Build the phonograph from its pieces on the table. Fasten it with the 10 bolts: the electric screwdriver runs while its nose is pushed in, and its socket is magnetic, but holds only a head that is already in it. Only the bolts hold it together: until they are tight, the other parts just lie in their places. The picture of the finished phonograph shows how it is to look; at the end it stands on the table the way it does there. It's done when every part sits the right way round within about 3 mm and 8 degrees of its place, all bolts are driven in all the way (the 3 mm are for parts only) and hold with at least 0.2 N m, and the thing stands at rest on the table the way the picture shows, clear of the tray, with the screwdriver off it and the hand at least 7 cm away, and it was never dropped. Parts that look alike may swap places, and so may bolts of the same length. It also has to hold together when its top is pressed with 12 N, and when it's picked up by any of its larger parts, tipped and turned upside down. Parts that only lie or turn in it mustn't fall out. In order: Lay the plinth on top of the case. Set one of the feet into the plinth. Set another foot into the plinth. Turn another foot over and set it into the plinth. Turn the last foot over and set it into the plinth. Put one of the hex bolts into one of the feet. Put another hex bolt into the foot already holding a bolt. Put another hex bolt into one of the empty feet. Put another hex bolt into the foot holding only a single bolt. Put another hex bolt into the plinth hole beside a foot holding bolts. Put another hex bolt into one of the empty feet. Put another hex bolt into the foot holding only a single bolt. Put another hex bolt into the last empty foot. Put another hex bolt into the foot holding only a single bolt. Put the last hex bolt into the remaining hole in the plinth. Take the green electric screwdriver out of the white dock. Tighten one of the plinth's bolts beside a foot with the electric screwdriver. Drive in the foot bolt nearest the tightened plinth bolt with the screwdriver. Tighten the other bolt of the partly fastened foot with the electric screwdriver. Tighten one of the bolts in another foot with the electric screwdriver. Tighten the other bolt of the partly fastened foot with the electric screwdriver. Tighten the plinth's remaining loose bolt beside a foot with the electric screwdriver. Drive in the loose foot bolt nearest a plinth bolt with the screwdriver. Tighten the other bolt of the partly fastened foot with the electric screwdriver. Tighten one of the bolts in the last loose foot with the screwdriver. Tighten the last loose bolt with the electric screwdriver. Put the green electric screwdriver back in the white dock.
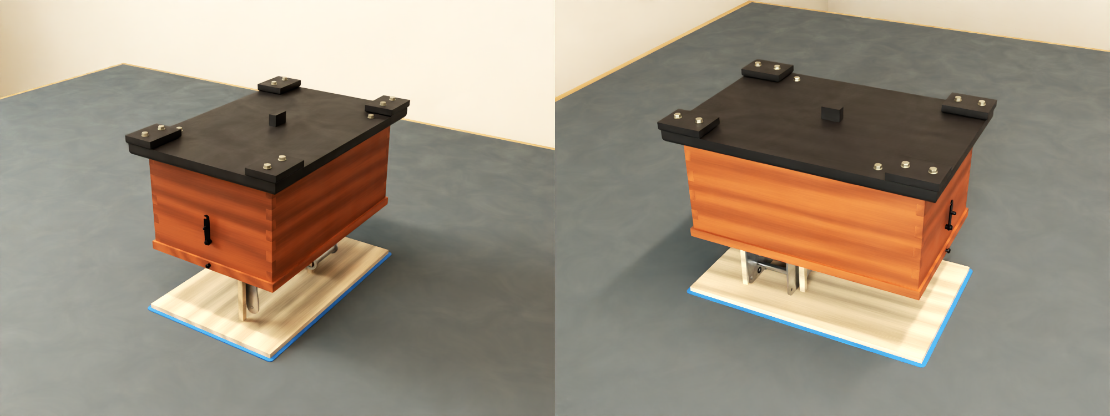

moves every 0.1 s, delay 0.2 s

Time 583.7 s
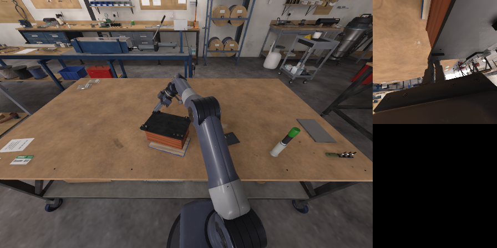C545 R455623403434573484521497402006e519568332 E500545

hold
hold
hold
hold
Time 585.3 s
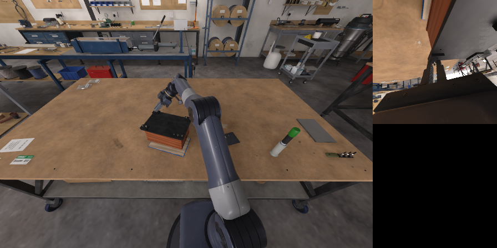C545 R455624403434573485521498402011e519568332 E500545

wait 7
R501497499
R502495499
R503490499
R504485499499501499500
R501480496499504497500
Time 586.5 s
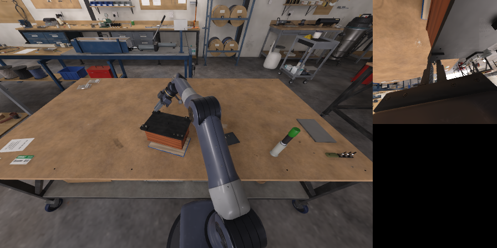C545 R455623403434573485521498402011e519567332 E500545

R496476491499507495500
R490475482498512493500
R485478475497517491500
R484483470498519491500
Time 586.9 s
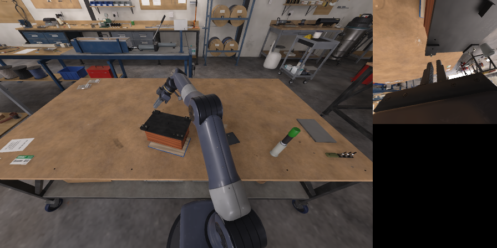C545 R455615401436576487515496401011e519563328 E500545

R484489465499521491500
R489498462500521492500
R494507460502520494500
R500514464503516496500
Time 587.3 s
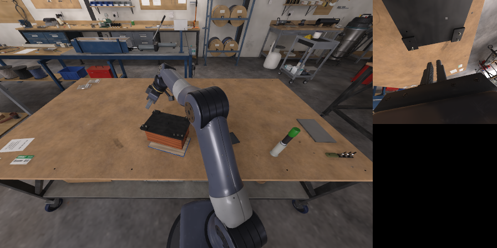C545 R448608389445584502486492401011e517548312 E500545

R502519467503512498500
R503520474503508499500
R504518482502505499500
R503514490
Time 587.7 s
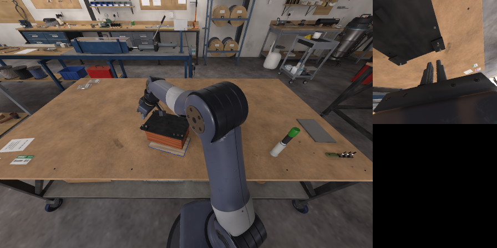C545 R446614373453587518461498408011e518537295 E500545

R501509497500501500500
hold
R501500500
hold
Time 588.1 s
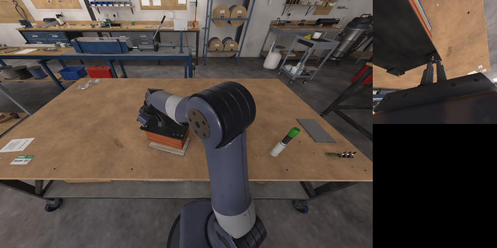C545 R447621368455587522456500410011e518536292 E500545

hold
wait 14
R501500499
R501502499
R501503499
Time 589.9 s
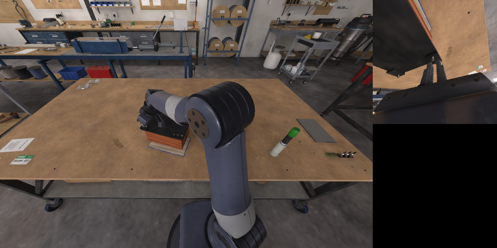C545 R447621368455587522456500410011e518536292 E500545

R501503500
R501503500
R501504499
R501503499
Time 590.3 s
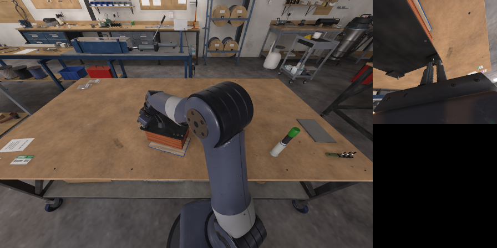C545 R447622369455587522456500410011e518536293 E500545

hold
hold
hold
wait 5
R501500499500500500497
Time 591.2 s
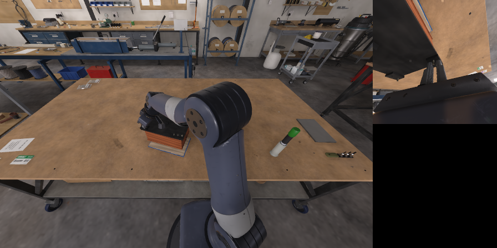C545 R447624368455587522456500410011e518536293 E500545

hold
hold
hold
hold
hold
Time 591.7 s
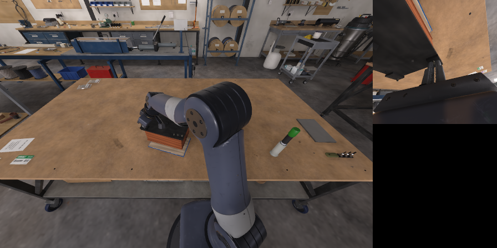C545 R447624368455587522456500410007e518536293 E500545

hold
hold
hold
hold
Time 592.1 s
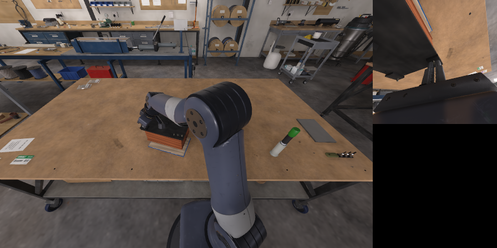C545 R447624368455587522456500410007e518536293 E500545

hold
hold
hold
R501499500500500500504
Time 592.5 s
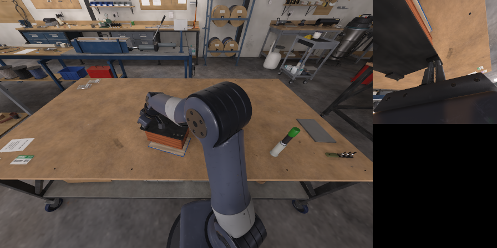C545 R447624368455587522456500410007e518536293 E500545

hold
hold
hold
hold
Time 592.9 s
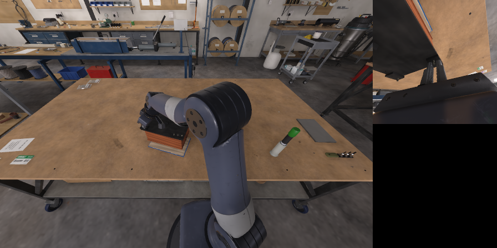C545 R447624368455587522456500410011e518536293 E500545

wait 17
R501498499
R501496499500498500500
R501495499500495499500
R501495500500491499500
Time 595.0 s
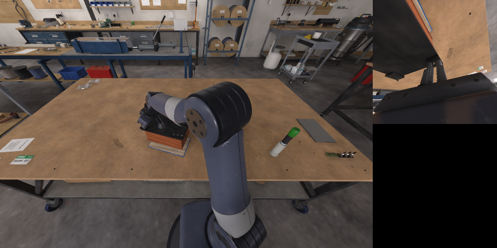C545 R447623368455587521456500410011e518536293 E500545

R501495499501485498500
R501495498501480497500
R500497498501475497500
R500499498501472497500
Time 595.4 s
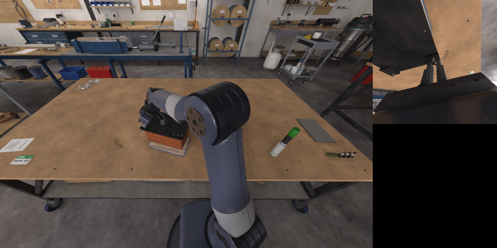C545 R447621368454588514473501404011e518537295 E500545

R500499497501471497500
R501499496501470497500
R501500497501470497500
R501501498501471497500
